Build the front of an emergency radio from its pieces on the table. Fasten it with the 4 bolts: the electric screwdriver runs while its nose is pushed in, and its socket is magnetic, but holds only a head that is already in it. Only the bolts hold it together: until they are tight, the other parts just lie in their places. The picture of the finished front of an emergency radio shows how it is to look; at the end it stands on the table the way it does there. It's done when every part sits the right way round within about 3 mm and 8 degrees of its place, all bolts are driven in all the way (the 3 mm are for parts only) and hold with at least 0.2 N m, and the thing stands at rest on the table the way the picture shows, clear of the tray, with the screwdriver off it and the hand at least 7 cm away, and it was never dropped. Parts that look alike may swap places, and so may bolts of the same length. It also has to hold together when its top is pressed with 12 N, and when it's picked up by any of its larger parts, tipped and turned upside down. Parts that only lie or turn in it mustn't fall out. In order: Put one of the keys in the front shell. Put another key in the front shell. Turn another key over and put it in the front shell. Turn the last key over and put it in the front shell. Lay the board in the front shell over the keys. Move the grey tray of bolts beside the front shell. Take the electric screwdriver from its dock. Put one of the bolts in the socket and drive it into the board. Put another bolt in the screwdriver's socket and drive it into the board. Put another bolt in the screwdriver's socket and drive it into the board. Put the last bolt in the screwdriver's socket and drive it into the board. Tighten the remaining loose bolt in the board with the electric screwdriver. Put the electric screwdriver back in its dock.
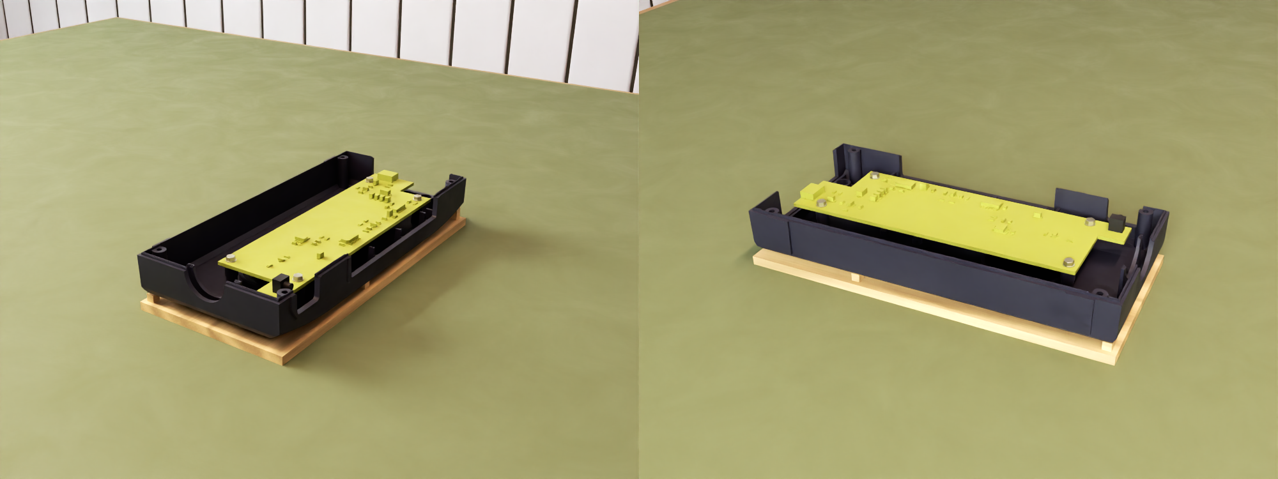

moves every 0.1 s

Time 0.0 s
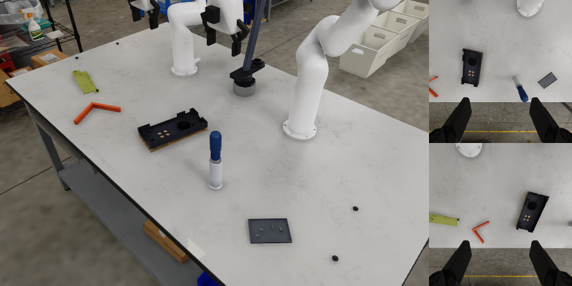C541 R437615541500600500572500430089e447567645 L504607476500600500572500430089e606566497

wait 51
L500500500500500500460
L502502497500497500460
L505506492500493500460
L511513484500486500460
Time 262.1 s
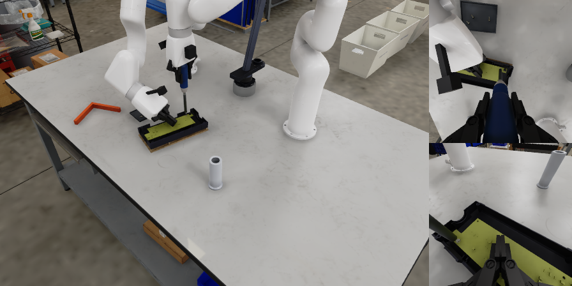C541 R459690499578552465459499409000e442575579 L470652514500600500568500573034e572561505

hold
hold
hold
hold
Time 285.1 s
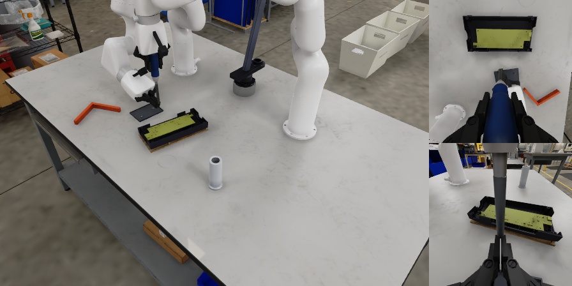C541 R441686523572536441437500422002e437570590 L444644521499600500415499447034e549567504

hold
hold
hold
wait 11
R500500500500500500514
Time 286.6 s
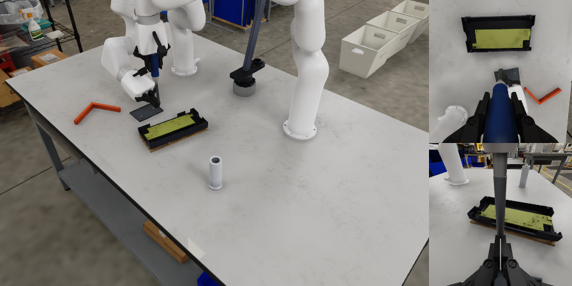C541 R441686523572536441437500422002e437570590 L444644521499600500414499449034e549567504

R500500500500500500503
hold
hold
hold
hold
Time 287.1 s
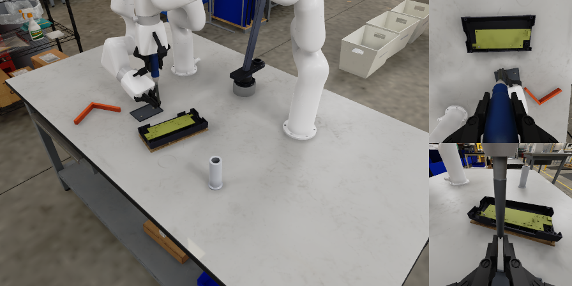C541 R441686523572536441437500422008e437570590 L444645521499600500414499449034e549567504

L500499500501500500500
hold
hold
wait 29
L500498500
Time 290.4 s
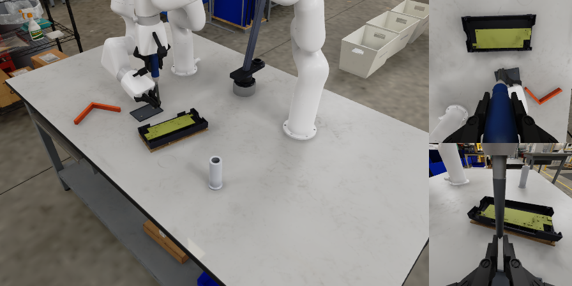C541 R441686523572536441437500422008e437570590 L444645521499600500414500449034e549567504

L501493498
L501488492500499501500
L499490480500495501500
R501500498500500500492 L497497467500492500500
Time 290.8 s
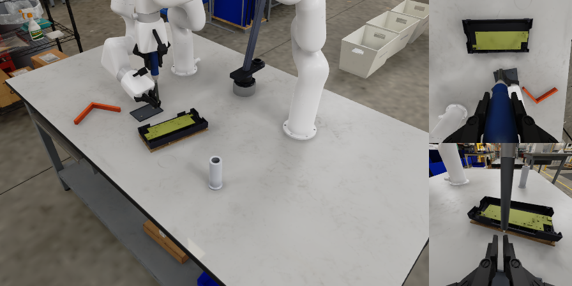C541 R441686523572536441437500422008e437570590 L444641517498600500415499447034e551567504

R504500493500500501500 L496501457500490499500
R510499487501499502500 L496499453500490500500
R516499479503500504500 L496500452500489500500
R521499472504500505500 L496502452500489500500
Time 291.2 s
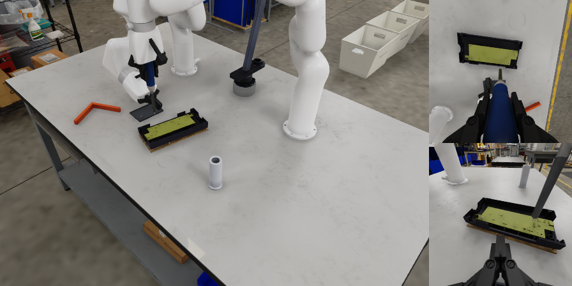C541 R445686518572539442437500422000e440570589 L443642498499600500424499435034e550567500

R526498467505500506500 L496503455500489500500
R527497464505500507500 L496505461500490500500
R525498467505500506500 L497509474500493500500
R520500472504501505500 L499514488499496500500
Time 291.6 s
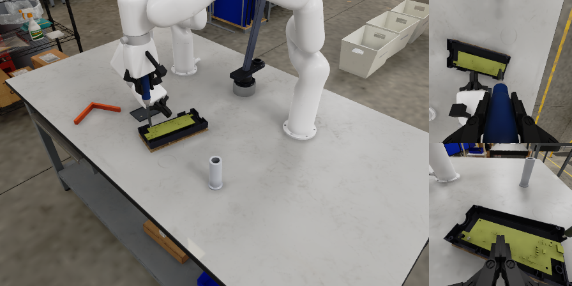C541 R456685504569549446438500422000e446568588 L442644482499600500434500425034e547568497

R513504482503501504500 L500516497499498501500
R509507489 L500515499
R503510495 L500512499
R501509499 L501510500
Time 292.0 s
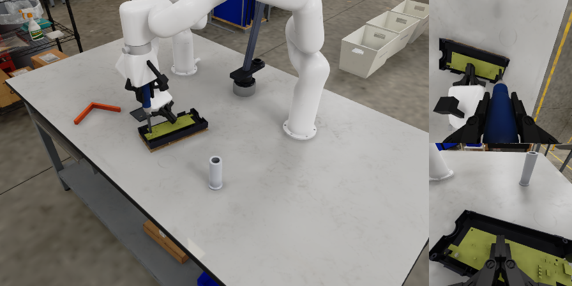C541 R460688499566552447437500422000e447570584 L442651482498600500435499424034e546569497

R500505500
L500501500
hold
hold
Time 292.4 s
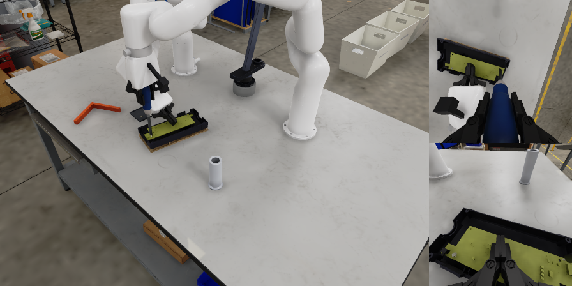C541 R460689499566552446437500422000e447570583 L442652482498600500435499424034e546569497

hold
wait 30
L500501501
L501502502
L501503502
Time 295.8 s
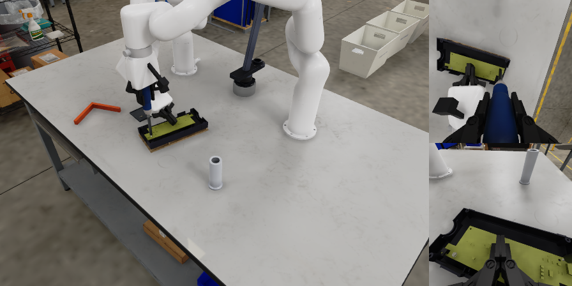C541 R460689499566552446437500422000e447570584 L442653482498600500435499424034e546569497

hold
L500499500
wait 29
L500500500
L500501500
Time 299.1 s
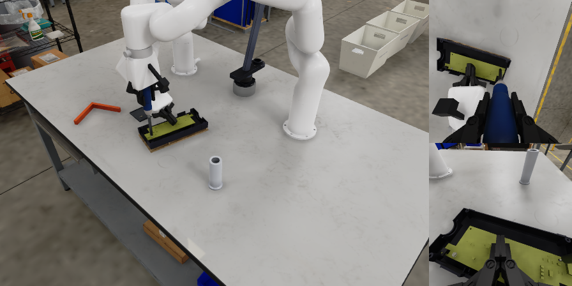C541 R460689499566552446437500422000e447570584 L442653482498600500435498424034e546569497

L500502500
hold
L500500500
hold
hold
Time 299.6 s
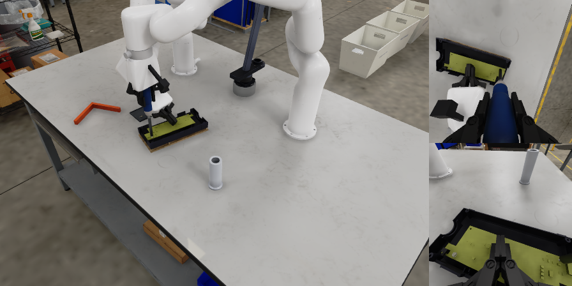C541 R460689499566552446437500422000e447570584 L442654482498600500435499424034e546569497

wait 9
L501499499
hold
L501499499
hold
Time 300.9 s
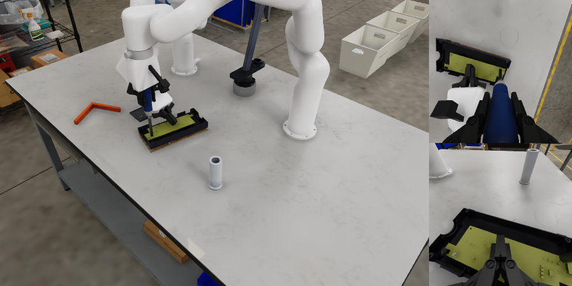C541 R460689499566552446437500422000e447570584 L442654482498600500435499424034e546569497

hold
hold
hold
hold
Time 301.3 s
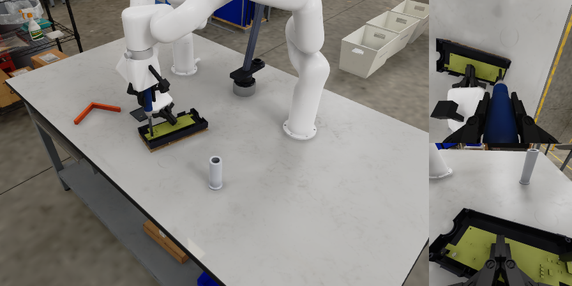C541 R460689499566552446437500422000e447570584 L442654482498600500435499424034e546569497

hold
hold
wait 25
L500500500
L500501500
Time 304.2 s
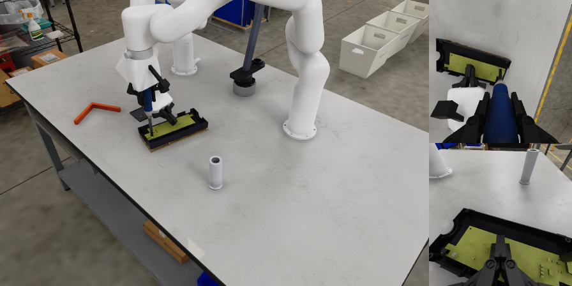C541 R460689499566552446437500422000e447570584 L442654482498600500435498424034e546569497

L500502500
L500502500
L500502500
L500502500
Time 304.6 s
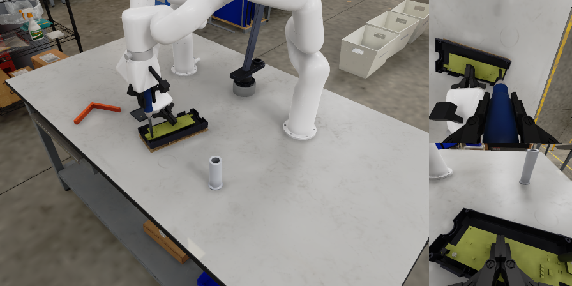C541 R460689499566552446437500422000e447570584 L442655482498600499435499424034e546569497

L500499500
hold
hold
hold
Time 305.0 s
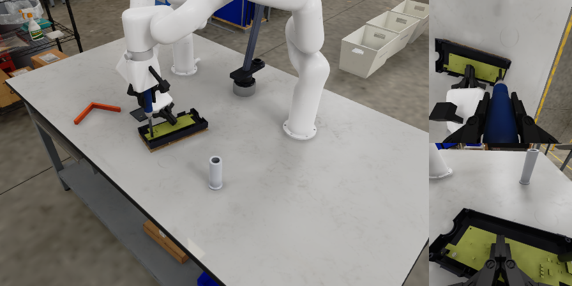C541 R460689499566552446437500422000e447570584 L442655482498600499435498424034e546569497

hold
hold
hold
hold
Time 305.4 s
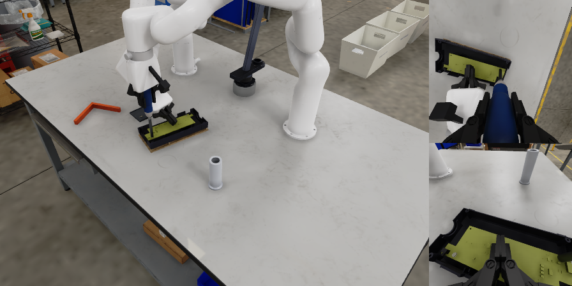C541 R460689499566552446437500422000e447570584 L442655482498600499435499424034e546569497

hold
hold
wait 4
L500500499
L501501499
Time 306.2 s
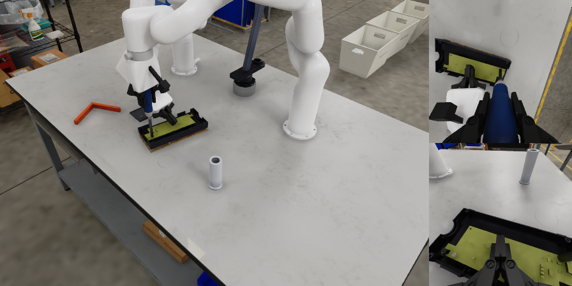C541 R460689499566552446437500422000e447570584 L442655482498600499435499424034e546569497

hold
L502501500
L502501501
L501501502
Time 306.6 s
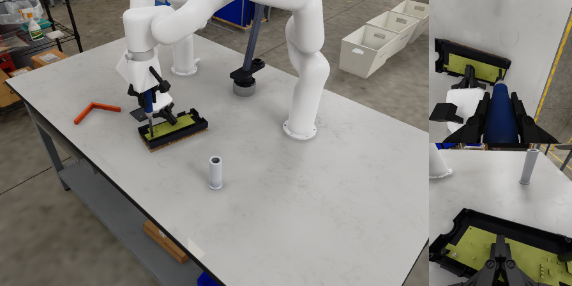C541 R460689499566552446437500422000e447570584 L443655482497600500435498424034e547568497

hold
L499501501
hold
L499501500
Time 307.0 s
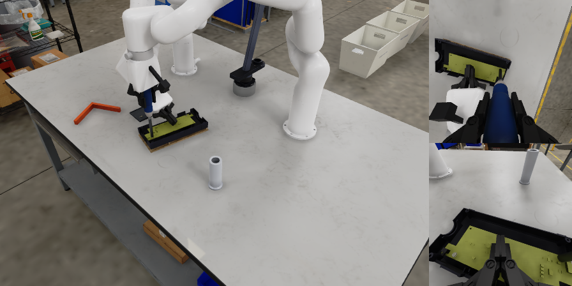C541 R460689499566552446437500422000e447570584 L442655482498600499435498424034e546569497

L499501499
hold
L500501498
hold
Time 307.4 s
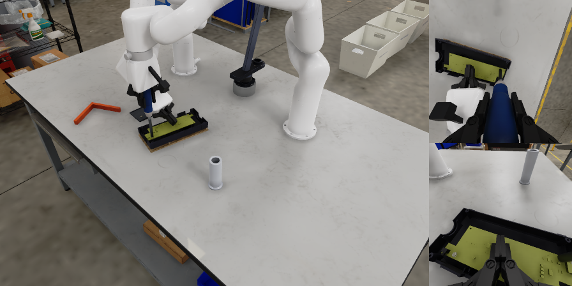C541 R460689499566552446437500422000e447570584 L442655482499600500435499424034e546569497

L501501499
L502501500
L501501500
L500501501
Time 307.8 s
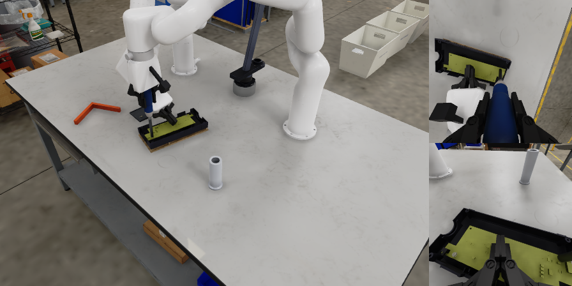C541 R460689499566552446437500422000e447570584 L443655482498600500435498424034e547568497

L500503501
L501505501
L501507500
L501506500
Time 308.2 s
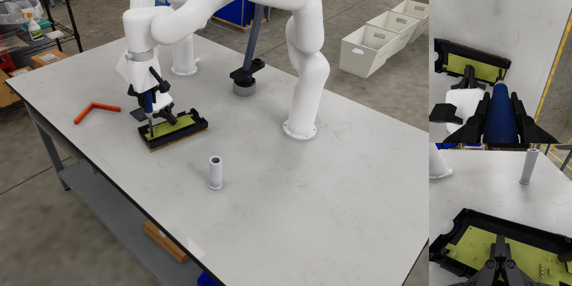C541 R460689499566552446437500422000e447570584 L442656482498600499435498424034e546569497

L502507500
L502507500
L502507500
L501507500
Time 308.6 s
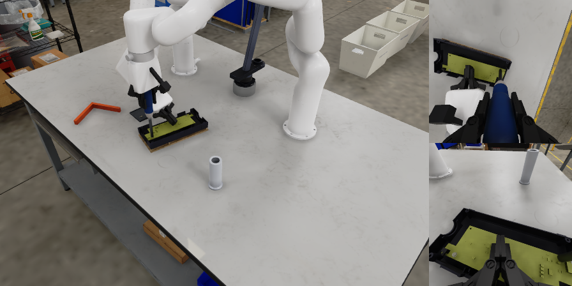C541 R460689499566552446437500422000e447570584 L443656482498600499435498424034e547569497

hold
hold
R500501501
R500502501 L502507500
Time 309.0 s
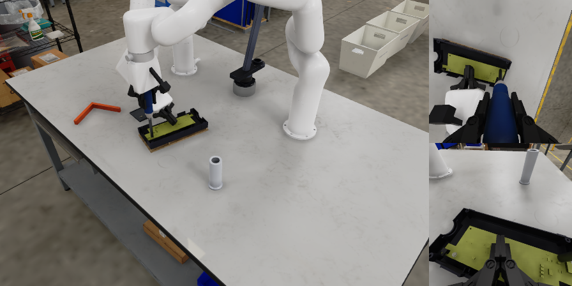C541 R460689499566552446437500422000e447570584 L443656482498600499435498424034e546569497

hold
R500502500
R500502500 L501507500
R501503500
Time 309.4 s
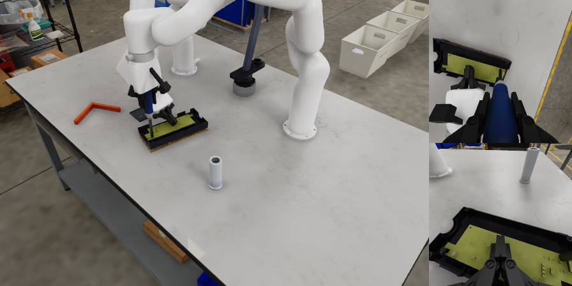C541 R460690499566552446437500422000e447571583 L443657482498600499435498424034e546569497

R501503500
R501503501
L502507500
hold
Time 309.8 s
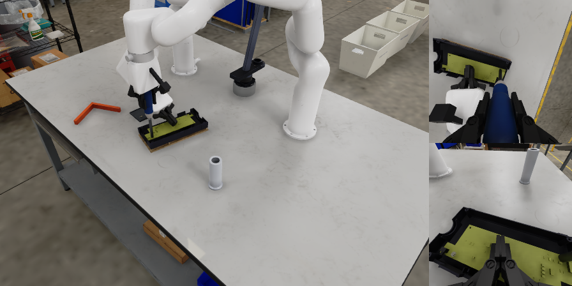C541 R460690499566552446437499422000e447571583 L443657482498600499435498424034e546569497

hold
L501507500
R500503501
L501508500
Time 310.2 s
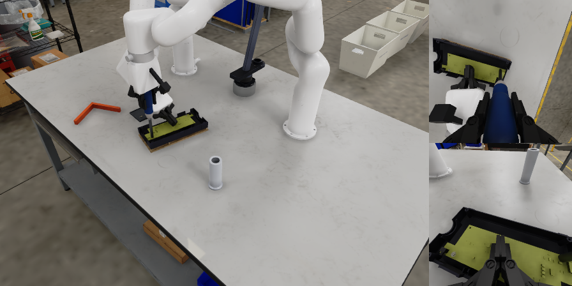C541 R460690499566552446437499422000e447571583 L443657482498600499435498424034e546569497

hold
hold
hold
hold
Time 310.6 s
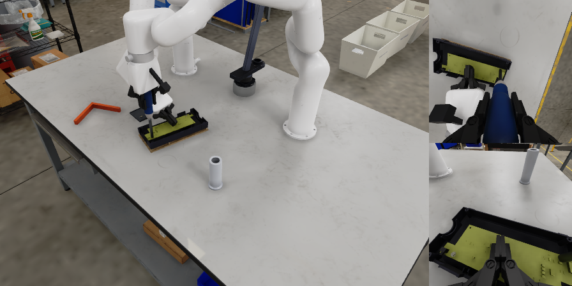C541 R460690499566552446437499422000e447571583 L442657482498600499435498424034e546569497

hold
L502508501
hold
hold
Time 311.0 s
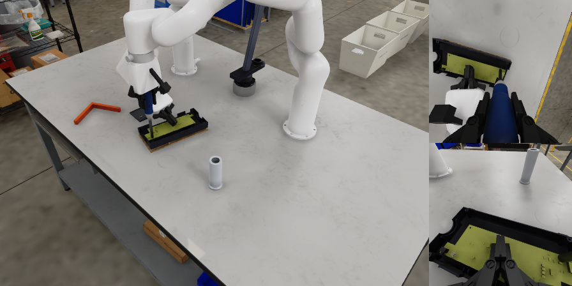C541 R460690499566552446437499422000e447571583 L443657482498600499435498424034e546569497

hold
hold
hold
hold
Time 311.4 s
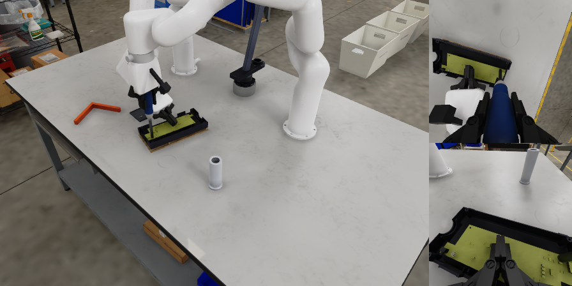C541 R460690499566552446437499422000e447571583 L443657482498600499435498424034e546569497

hold
hold
hold
L501506500
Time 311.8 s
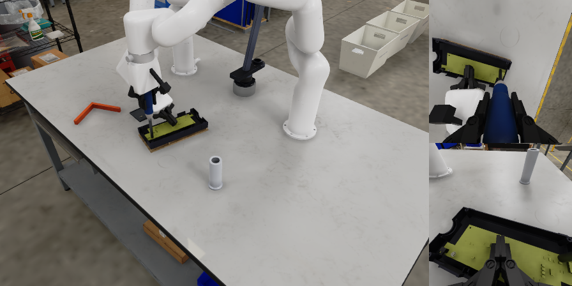C541 R460690499566552446437499422000e447571583 L443657482498600499435498424034e546569497

L501503500
L501500500
L500499500
L500500500
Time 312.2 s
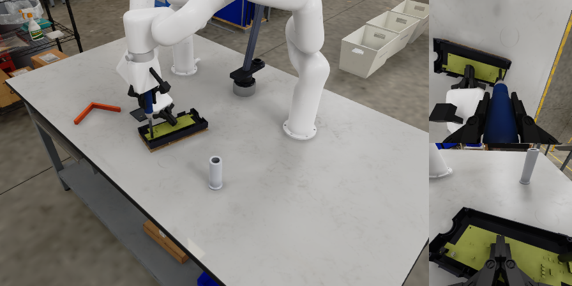C541 R460690499566552446437499422000e447571583 L442656482498600499435498424034e546569497

hold
hold
hold
hold
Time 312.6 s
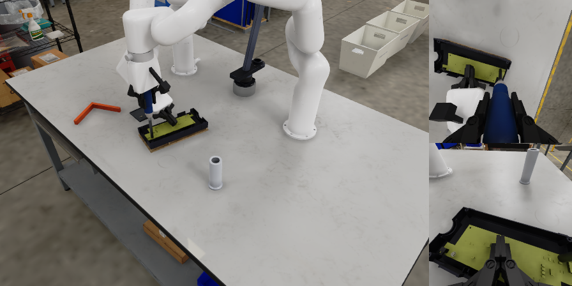C541 R460690499566552446437499422000e447571583 L442656482498600499435498424034e546569497

hold
hold
hold
hold
